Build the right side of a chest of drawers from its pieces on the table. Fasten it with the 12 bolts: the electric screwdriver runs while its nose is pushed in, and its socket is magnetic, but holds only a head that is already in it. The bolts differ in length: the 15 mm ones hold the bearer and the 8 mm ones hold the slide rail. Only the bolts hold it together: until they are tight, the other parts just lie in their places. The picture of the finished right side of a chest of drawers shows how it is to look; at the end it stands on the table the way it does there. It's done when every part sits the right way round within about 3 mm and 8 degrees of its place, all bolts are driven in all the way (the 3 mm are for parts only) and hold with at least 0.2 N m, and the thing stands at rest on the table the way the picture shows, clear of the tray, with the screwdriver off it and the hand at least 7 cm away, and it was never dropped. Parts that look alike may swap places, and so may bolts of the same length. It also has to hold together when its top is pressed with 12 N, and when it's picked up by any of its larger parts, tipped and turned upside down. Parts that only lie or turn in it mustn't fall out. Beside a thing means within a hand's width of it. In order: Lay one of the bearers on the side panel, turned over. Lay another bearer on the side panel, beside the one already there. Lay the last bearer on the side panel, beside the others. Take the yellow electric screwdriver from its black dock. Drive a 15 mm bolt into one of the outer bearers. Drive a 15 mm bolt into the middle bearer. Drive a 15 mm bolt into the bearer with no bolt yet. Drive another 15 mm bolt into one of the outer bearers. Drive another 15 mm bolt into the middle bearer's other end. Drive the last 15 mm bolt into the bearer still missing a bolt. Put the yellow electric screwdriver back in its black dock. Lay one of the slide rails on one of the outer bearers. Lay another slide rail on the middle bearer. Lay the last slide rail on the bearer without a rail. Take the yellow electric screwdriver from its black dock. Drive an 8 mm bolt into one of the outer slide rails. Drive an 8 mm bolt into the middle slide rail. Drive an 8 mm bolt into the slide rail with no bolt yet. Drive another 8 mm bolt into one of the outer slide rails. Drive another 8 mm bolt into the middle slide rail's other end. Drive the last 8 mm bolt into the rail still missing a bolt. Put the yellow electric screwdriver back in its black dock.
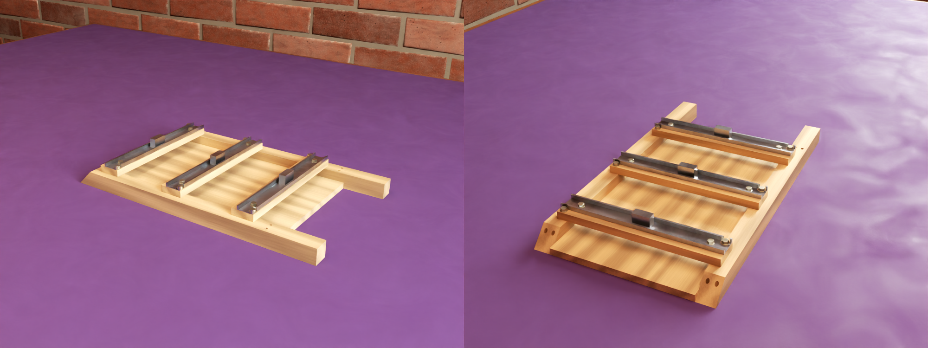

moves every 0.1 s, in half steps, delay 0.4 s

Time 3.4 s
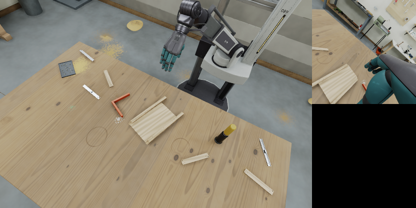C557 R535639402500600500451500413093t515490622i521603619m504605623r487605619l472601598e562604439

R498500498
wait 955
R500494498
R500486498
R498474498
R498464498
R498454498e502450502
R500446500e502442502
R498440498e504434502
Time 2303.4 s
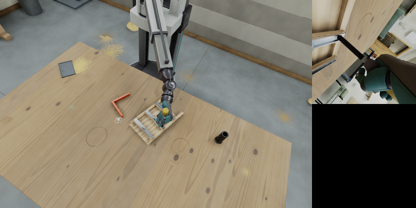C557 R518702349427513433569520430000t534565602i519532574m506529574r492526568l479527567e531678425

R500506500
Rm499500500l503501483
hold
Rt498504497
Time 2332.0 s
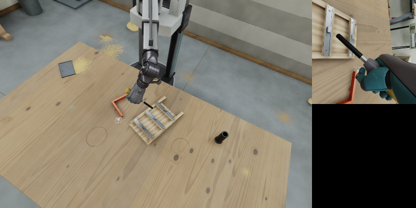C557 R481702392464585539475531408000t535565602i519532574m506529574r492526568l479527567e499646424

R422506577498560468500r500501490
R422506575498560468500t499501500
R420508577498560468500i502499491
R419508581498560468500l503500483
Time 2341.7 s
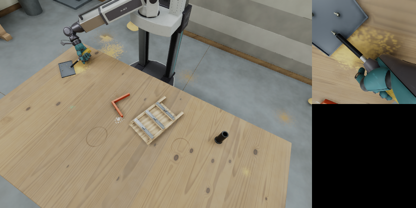C557 R392724482559510420506598517000t536564602i519531573m505529574r492526568l480527567e386682526

Rt498502499r499501491
Rt499501499
hold
hold
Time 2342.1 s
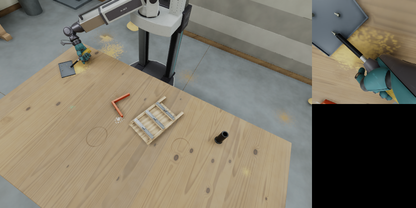C557 R392724482559510420506598517000t535564602i519531573m505529574r492526568l480528567e386682526

Rt498502499l502500485
Rm500499499
hold
Rt498503499
Ri502499493
Rt497503499r500501492
Rl503501485
Rt498501499
Rt499501499
Rm501500500
hold
hold
Ri501499493
Rr501501492
Rm499500500l503500484
hold
hold
Rt498502500i500499493
Rr500501491
hold
hold
Rr499501491
Rt497503498
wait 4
Rt497503498
Ri501499492
hold
Rt498503499
Ri502499493
R500500496r500501492
R498500492t498504499
R498500492
R496498492l502500484
R496498492t498503498
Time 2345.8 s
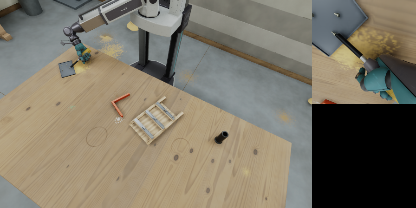C557 R392724482559510420506598517000t535565602i519532574m505529574r491526568l480527567e386682526

R494500492502498498500t499502498m501501500
R492500492t499501499i502499492
R489500491r501501491
R493500490l503501484
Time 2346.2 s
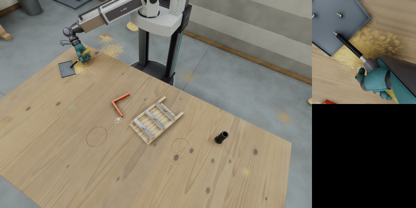C557 R391724480559510420506598517000t535565603i519532574m505529574r491526568l479527567e386682525

R493500490t498502499
R493500490i501499492m499499500
R493500488
R493500488
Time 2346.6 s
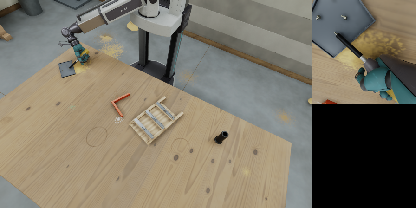C557 R390724479560510420506598517000t536564603i519532574m506530574r492526568l480527567e384682523

R491498488t497503498r500500491
R491500490
R491500490r499500492
R491500490t498501500
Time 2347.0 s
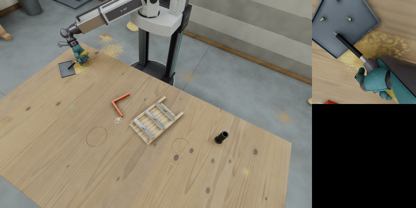C557 R389724477559510420506598517000t536564602i519532574m505529574r492526568l480528567e382682521

R491500490
R491500490t498502500i501499492
R491500490
R494500492t498503499
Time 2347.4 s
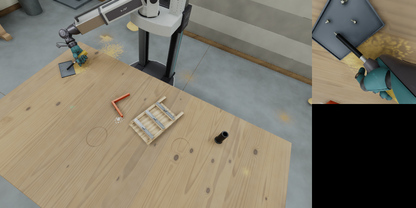C557 R387723475559510420507598517000t535565602i519532574m505529574r491526568l480528567e380682519

R494500492
R492500492t497503498
R491500490
R491500490t497504498
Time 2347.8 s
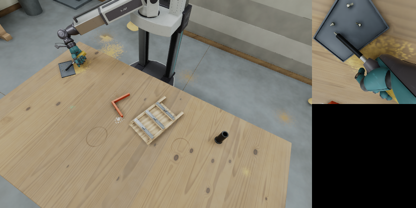C557 R385724473560510420507598517000t535564603i519532574m505529574r491526568l480528567e379682518

R491500488r500501491
R491500490
R493500490t497504498
R493500490
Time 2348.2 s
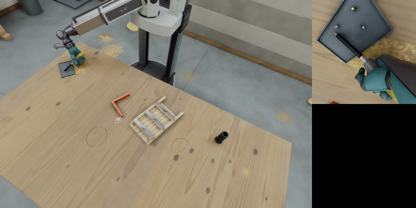C557 R384724471560510420506598517000t535565602i519532574m505529574r491526568l480528567e377682516

R493502490
R494502492t497504497
R494500494
R500500498502500500500
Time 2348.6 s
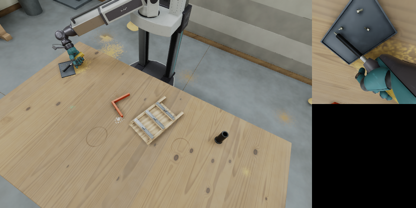C557 R382724470559510420506598517000t535565602i519532574m505529574r491526568l480528567e376682515

R502500500i501498492
Rr501501492
hold
hold
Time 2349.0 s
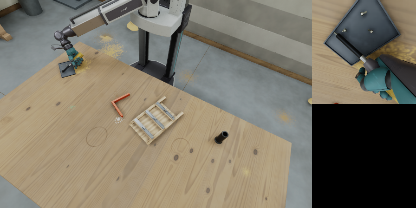C557 R381724469559510420506598517000t535565601i519532574m505529574r491526568l480528567e375682514

hold
Rl502500484
Rt497503499r500501492
hold
R500500500
hold
R498500498r499501491l503500484
R496500496
R496498496
hold
Ri501499491
R498500496
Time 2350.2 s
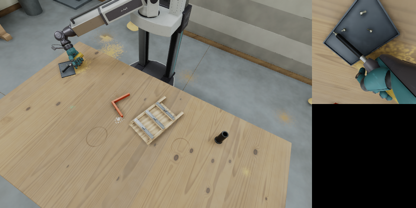C557 R381724469559511420506598517000t534565602i519531574m505529574r492526568l480527567e375682514

hold
R498498498t498504498
R498498498r500501492
hold
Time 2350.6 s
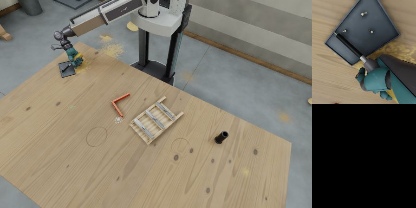C557 R381724469559510420506598517000t534565602i519531574m505529574r491526568l480527567e374682514

R498498498i502499492
hold
Rt499504498r501502492
R498500498500500500500t499501499
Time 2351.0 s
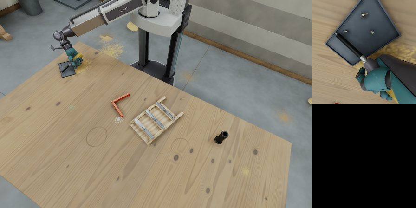C557 R380723468559510420506598517000t534565602i519531573m505529574r491526568l480527567e374682513

Rt499500500l504501483
Rt499500500
Rr500501491
hold
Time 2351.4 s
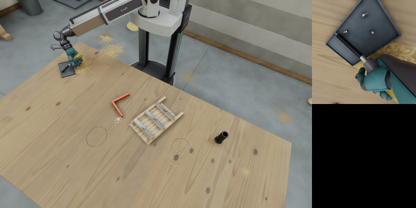C557 R380723468559510420507598517000t535565602i519532574m505529574r492526568l480527567e374682513

Rt498502499i501499491l503500484
hold
R500494498l502500484
R504478502t497503499
R506460506r499501491
R504446508
R502440506t498502499
